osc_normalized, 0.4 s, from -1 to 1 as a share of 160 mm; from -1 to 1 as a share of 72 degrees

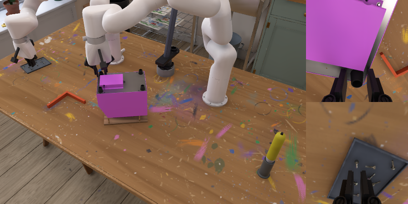R 393 -652 48, -10 -2 -99, 20 -98 0, 10. L 408 -96 216, -1 -1 -100, 81 -59 0, 30. Camera 1132 648 928, -63 -41 -66, -55 84 1

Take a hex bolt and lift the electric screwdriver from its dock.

[-0.011, 0.001, -0.094, -0.003, -0.002, -0.011, 0.78, 0.000, 0.000, 0.000, 0.000, 0.000, 0.000, 0.33]
